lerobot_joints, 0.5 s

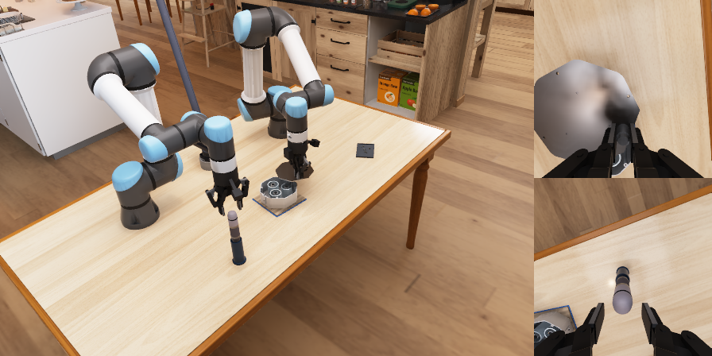R joints -6 -2 108 106 90 15, 534 -332 238, 0 0 -100, -34 -94 0, 50. L joints 27 14 108 122 90 103, 476 58 127, 1 -1 -100, 97 -23 1, 16. Camera 1403 -985 1093, -59 56 -58, 72 69 -8
{"right_j1.pos": -5.5, "right_j2.pos": -1.6, "right_j3.pos": 107.6, "right_j4.pos": 105.8, "right_j5.pos": 90.1, "right_j6.pos": 14.5, "right_grip.pos": 58, "left_j1.pos": 26.8, "left_j2.pos": 13.9, "left_j3.pos": 108.3, "left_j4.pos": 122.3, "left_j5.pos": 89.7, "left_j6.pos": 103.4, "left_grip.pos": 18}

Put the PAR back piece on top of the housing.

{"right_j1.pos": -5.6, "right_j2.pos": -1.6, "right_j3.pos": 107.7, "right_j4.pos": 105.8, "right_j5.pos": 90.1, "right_j6.pos": 14.5, "right_grip.pos": 58, "left_j1.pos": 31.0, "left_j2.pos": 16.7, "left_j3.pos": 104.1, "left_j4.pos": 120.8, "left_j5.pos": 89.8, "left_j6.pos": 127.1, "left_grip.pos": 0}
